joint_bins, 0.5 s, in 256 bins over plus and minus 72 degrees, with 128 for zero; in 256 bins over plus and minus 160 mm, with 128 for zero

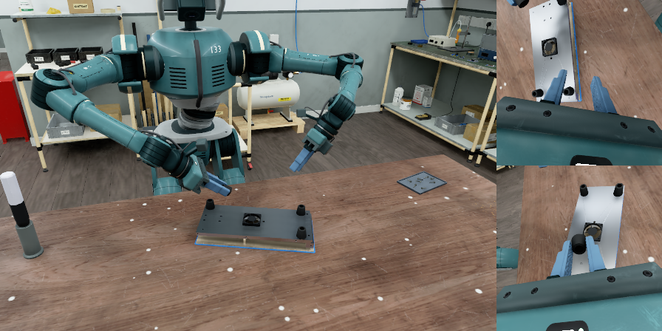R joints 93 35 -116 95 -34 30 -69, 469 -4 143, -1 78 -62, 100 -2 -4, 23. L joints 81 68 -91 104 -63 63 -110, 430 227 155, -2 -58 -81, -70 59 -41, 41. Torso joints 377. Base. Camera 1296 -184 656, -85 26 -47, 29 96 1

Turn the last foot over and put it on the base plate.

143 117 119 125 96 143 91 1 145 123 118 138 92 156 117 94 127 128 128 128
